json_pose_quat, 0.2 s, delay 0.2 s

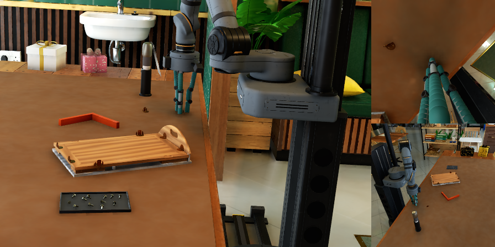R 332 -161 17, 0 0 -100, -25 -97 0, 24. Base. Camera 328 1785 528, -1 -96 -28, -100 -1 6
{"arm": {"position": [0.332, -0.161, 0.017], "rotation": [0.000, -0.992, 0.128, 0.002], "gripper": 0.024}, "base": [0.000, 0.000, 0.000]}

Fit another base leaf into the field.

{"arm": {"position": [0.332, -0.161, 0.016], "gripper": 0.006}}
